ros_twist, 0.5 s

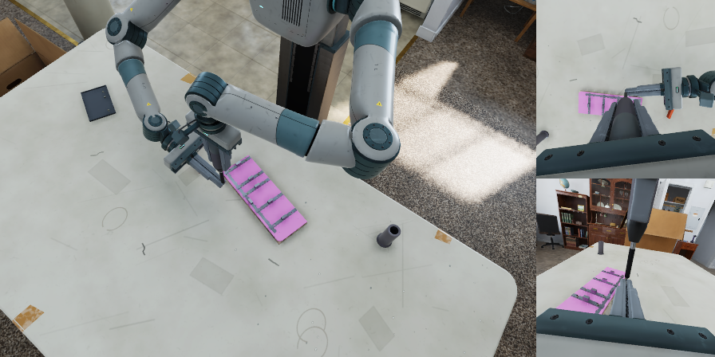R 570 116 115, 0 97 -26, 100 0 1, 2. L 569 129 252, -1 0 -100, 0 -100 0, 37. Base. Camera 890 502 1056, -39 -26 -88, -60 80 3

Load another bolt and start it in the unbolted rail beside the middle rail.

right_twist: {linear: {x: 0.000, y: 0.000, z: 0.000}, angular: {x: 0.00, y: 0.00, z: 0.00}}
right_gripper: {position: 0.000}
left_twist: {linear: {x: -0.001, y: -0.001, z: -0.007}, angular: {x: 0.00, y: 0.00, z: 0.00}}
left_gripper: {position: 0.000}
cmd_vel: {linear: {x: 0.000, y: 0.000}, angular: {z: 0.000}}
